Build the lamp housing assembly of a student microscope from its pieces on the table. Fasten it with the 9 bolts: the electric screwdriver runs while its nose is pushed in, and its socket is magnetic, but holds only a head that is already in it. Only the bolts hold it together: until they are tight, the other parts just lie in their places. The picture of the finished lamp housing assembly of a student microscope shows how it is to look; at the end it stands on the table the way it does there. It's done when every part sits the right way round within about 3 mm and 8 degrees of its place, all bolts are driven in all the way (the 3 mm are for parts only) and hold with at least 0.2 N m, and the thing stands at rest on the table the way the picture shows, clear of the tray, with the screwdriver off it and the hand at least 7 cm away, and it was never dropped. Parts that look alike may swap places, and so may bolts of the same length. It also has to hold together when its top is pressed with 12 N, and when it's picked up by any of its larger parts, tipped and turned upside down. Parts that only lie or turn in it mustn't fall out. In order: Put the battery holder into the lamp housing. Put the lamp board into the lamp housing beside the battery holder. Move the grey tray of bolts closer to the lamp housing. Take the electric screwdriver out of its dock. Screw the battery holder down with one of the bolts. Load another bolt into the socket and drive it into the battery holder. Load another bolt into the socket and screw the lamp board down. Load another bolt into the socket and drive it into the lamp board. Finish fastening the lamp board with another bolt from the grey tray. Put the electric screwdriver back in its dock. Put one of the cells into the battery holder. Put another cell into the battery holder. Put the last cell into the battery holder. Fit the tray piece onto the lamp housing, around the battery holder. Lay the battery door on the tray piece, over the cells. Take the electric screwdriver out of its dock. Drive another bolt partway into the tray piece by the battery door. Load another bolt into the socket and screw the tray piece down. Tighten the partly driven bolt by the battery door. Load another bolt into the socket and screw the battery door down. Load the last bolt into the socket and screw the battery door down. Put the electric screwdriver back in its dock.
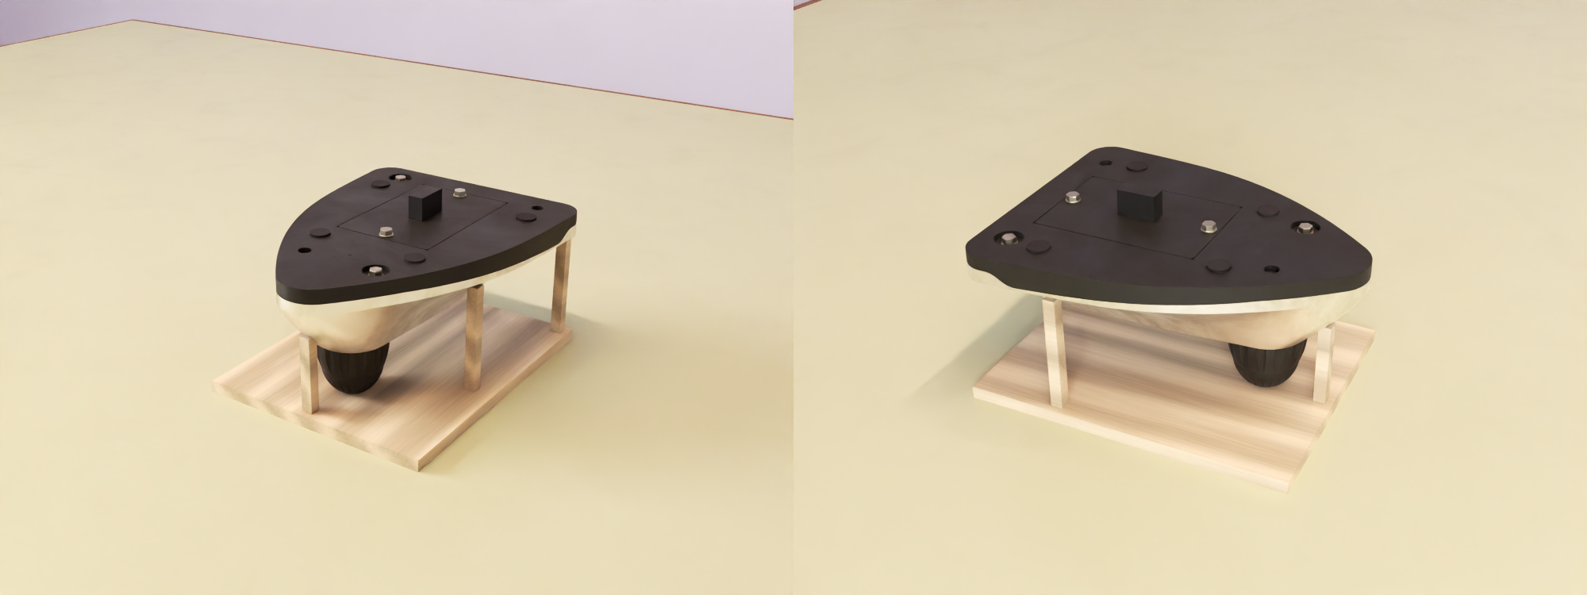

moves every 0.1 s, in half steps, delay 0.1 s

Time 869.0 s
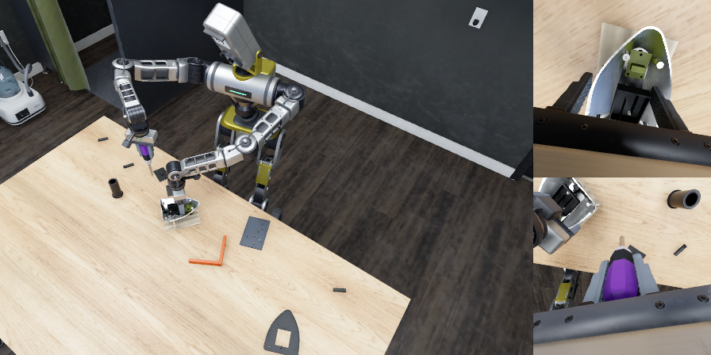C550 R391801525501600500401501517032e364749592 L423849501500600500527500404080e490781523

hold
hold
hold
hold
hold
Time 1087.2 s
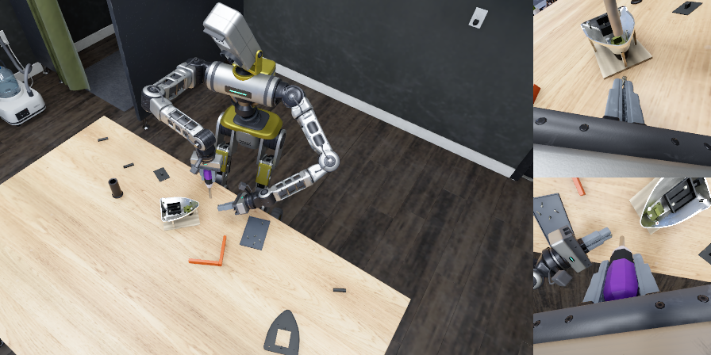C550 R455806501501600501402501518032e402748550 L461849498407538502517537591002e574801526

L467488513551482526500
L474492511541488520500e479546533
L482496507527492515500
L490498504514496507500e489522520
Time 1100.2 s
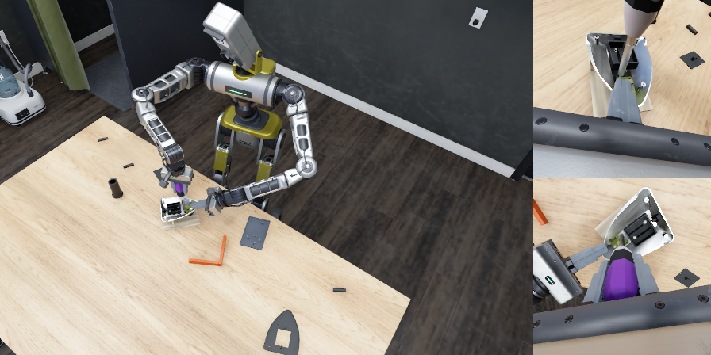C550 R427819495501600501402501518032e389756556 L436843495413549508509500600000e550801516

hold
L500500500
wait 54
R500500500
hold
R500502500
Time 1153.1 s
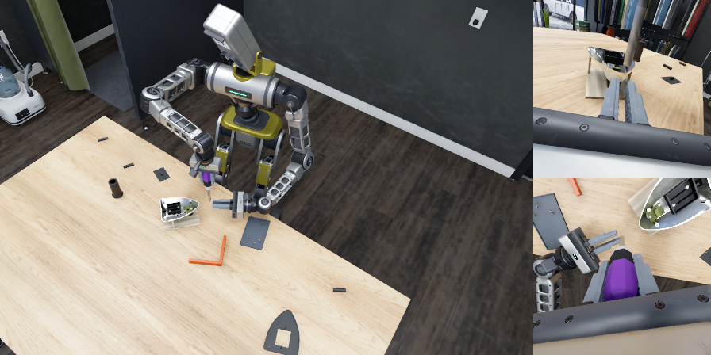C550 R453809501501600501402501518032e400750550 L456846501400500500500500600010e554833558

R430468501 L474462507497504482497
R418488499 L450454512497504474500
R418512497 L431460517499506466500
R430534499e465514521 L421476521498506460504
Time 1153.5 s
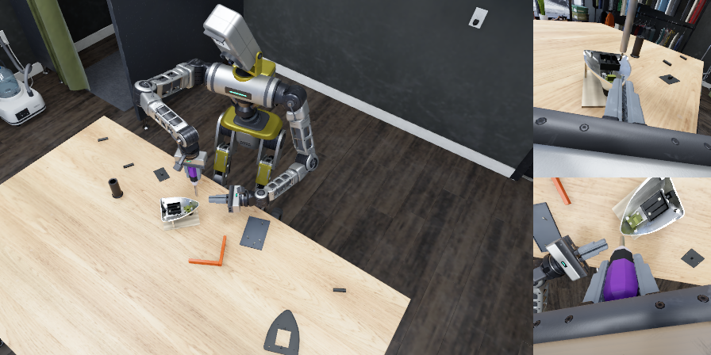C550 R441802501501600501402501518032e392747556 L453840502401511502502501600003e558830551

R450546500 L421496519498506460497
R470548499 L431512515498506464500
R486546499 L446524512499504472500
R496538500 L466530509499502482500
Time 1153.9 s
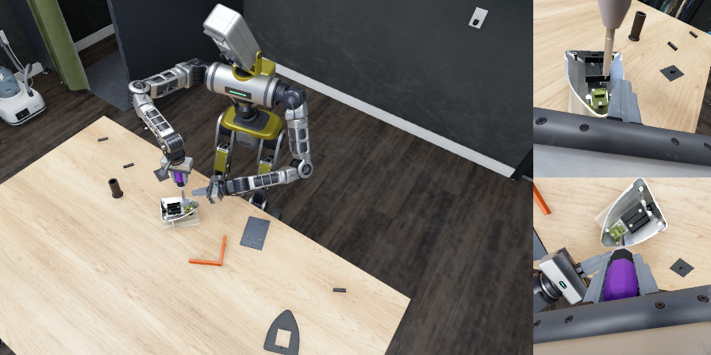C550 R427810500501600501402501518032e386752559 L435836506408538507508501600000e548823535

R500528500 L484528507500502490500
R500516500 L494520502
R500508500 L500514500
L500508502
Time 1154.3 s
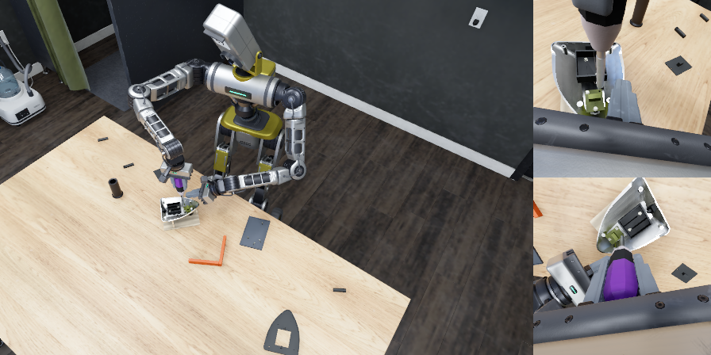C550 R426819500501600501402501518032e385755559 L429842508413549508510501600000e542823533

L500504500
hold
hold
hold
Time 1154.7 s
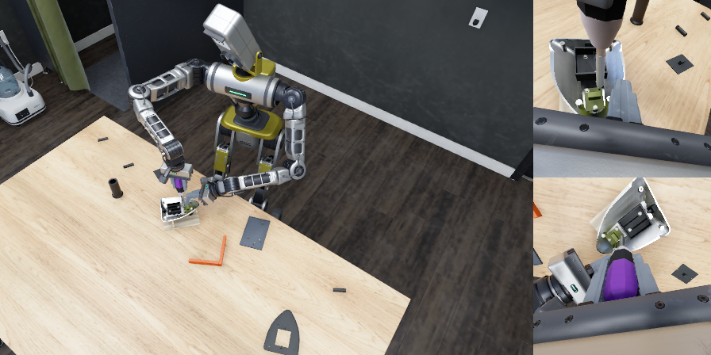C550 R426819500501600501402501518032e385756559 L429843508413549508510501600000e542823534

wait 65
R500500500
hold
R500502500
hold
R500502500
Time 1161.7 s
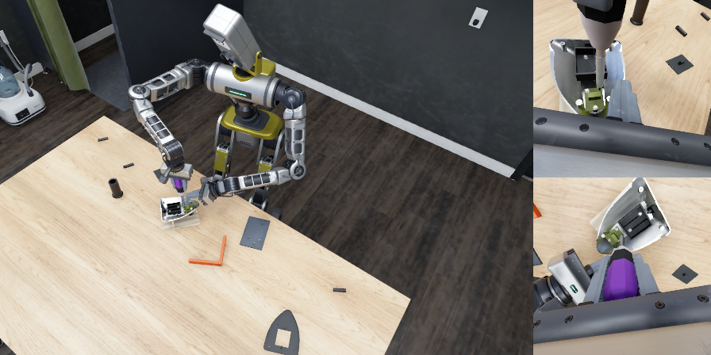C550 R426819500501600501402501518032e385756559 L429843508413549508510501600000e542823534

hold
R500502500
hold
R500502500
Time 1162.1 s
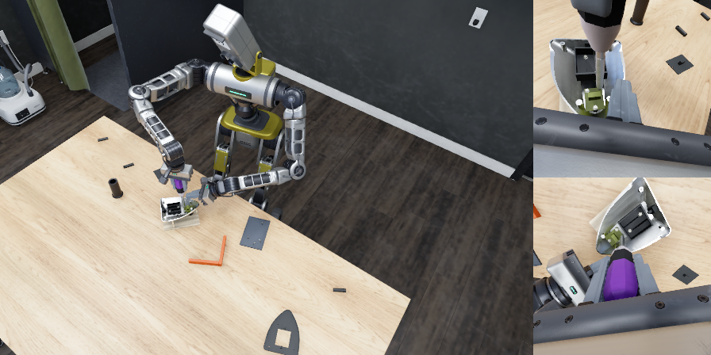C550 R426820500501600501402501518032e385756559 L429843508413549508510501600000e542823534

R500502500
hold
hold
hold
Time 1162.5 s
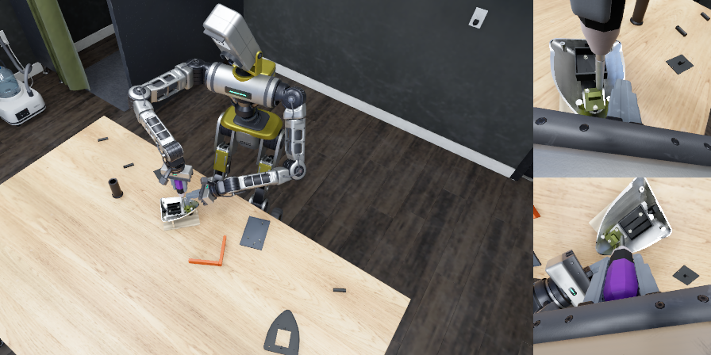C550 R426821500501600501402501518032e385757559 L429843508413549508510501600000e542823534

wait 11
R500500500
hold
R500500500
R500500500
R500502502
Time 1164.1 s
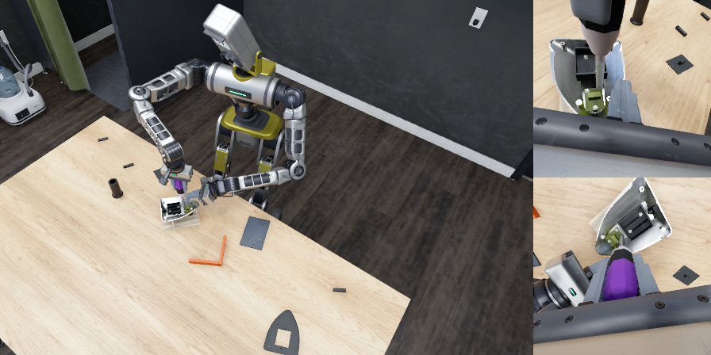C550 R426821500501600501402501518032e385757559 L429843508413549508510501600000e542823534

hold
R500502500
hold
R500502500
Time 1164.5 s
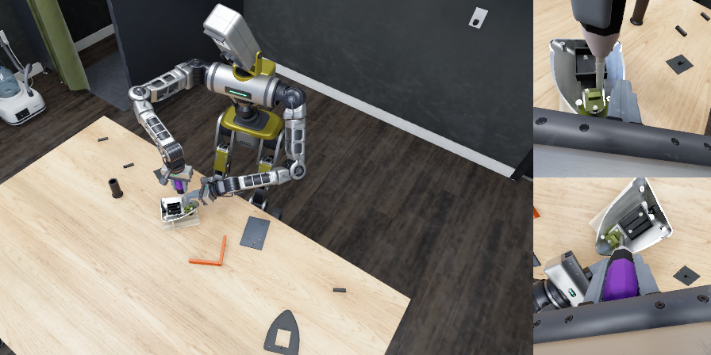C550 R426822500501600501402501518032e385757559 L429843508413549508510501600000e542823534

hold
hold
R500502500
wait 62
R500504500
R500506500
R500510500
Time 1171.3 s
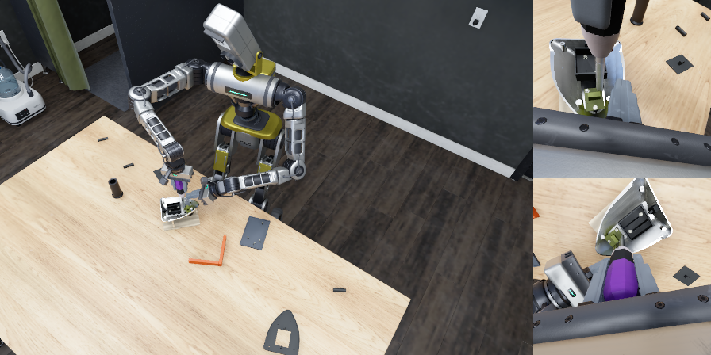C550 R426822500501600501402501518032e385757559 L429843508413549508510501600000e542823534

R500512500
R500512500
hold
hold
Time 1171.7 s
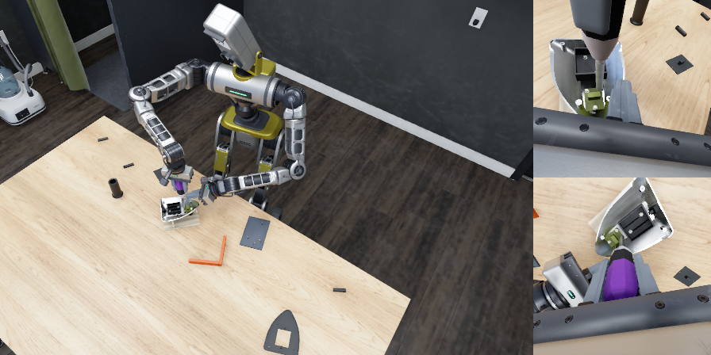C550 R426823500501600501402501518032e385758559 L429843508413549508510501600000e542823534

R500510500
hold
hold
hold
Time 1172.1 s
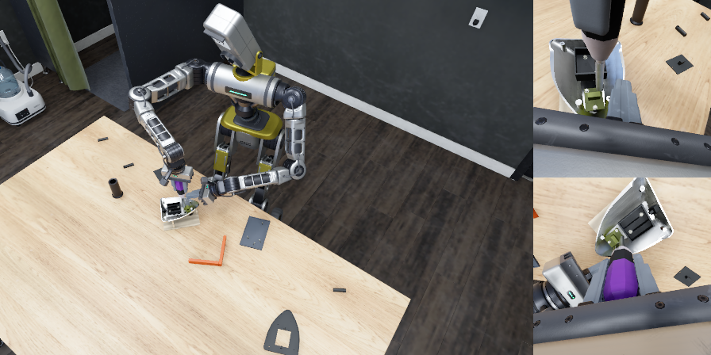C550 R426823500501600501402501518032e386758559 L429843508413549508510501600000e542823534

hold
hold
R500510500
hold
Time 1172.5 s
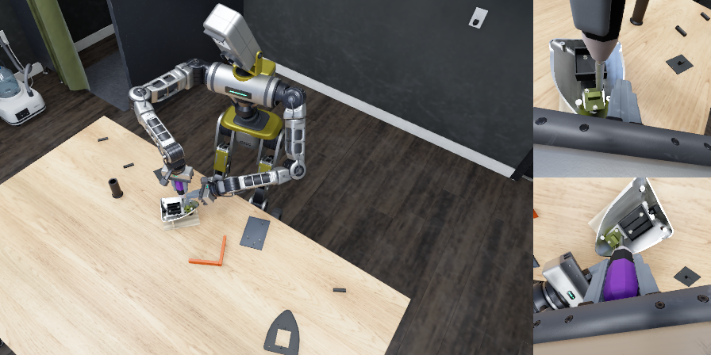C550 R426823500501600501402501518032e386758559 L429843508413549508510501600000e542823534

hold
hold
hold
hold
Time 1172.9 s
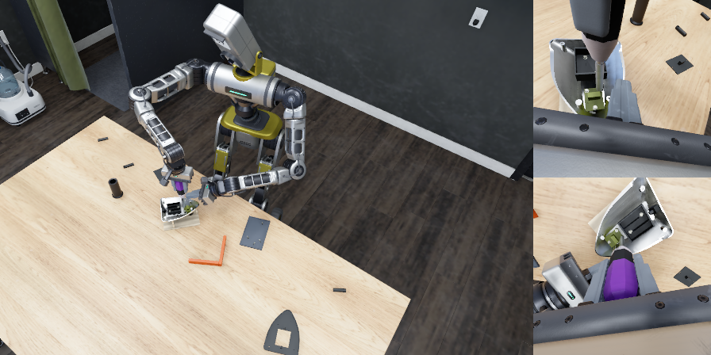C550 R426823500501600501402501518032e386758559 L429843508413549508510501600000e542823534

hold
hold
hold
hold
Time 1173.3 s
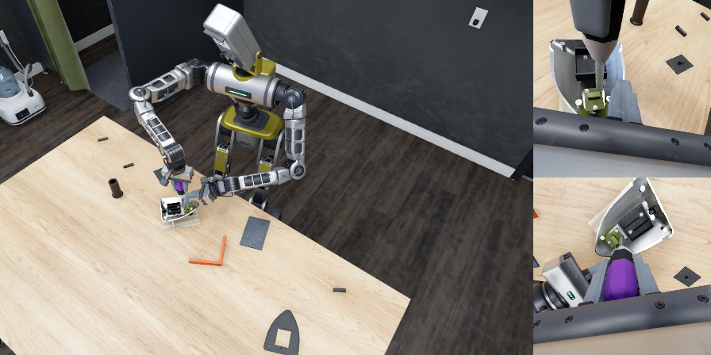C550 R426823500501600501402501518032e386758559 L429843508413549508510501600000e542823534

hold
hold
hold
hold
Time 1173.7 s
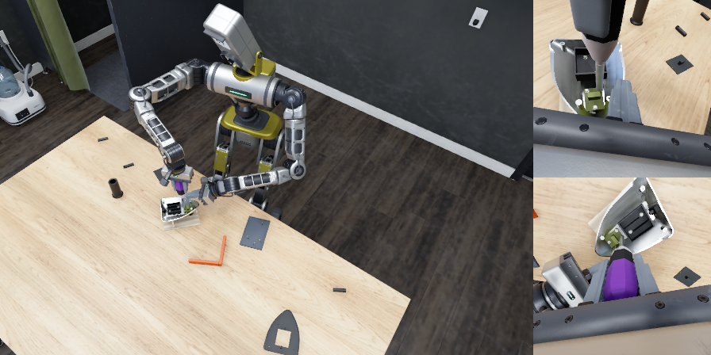C550 R426823500501600501402501518032e386758559 L429843508413549508510501600000e542823534

hold
hold
hold
R500508500
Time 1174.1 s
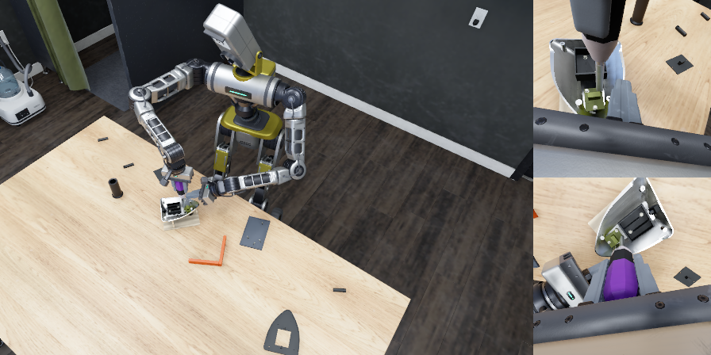C550 R426823500501600501402501518032e386758559 L429843508413549508510501600000e542823534

hold
hold
hold
hold
